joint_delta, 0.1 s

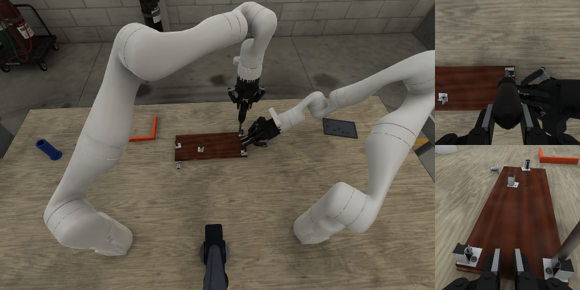R joints -40 71 -42 107 -22 40 134, 433 -162 37, -15 85 -50, 99 17 0, 13. L joints 42 50 -15 49 12 82 -54, 481 -137 210, 0 0 -100, 0 -100 0, 28. Camera -90 -4 813, 55 -3 -84, -5 -100 0

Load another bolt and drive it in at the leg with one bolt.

R501501501501500497500499 L499499499508499493499472
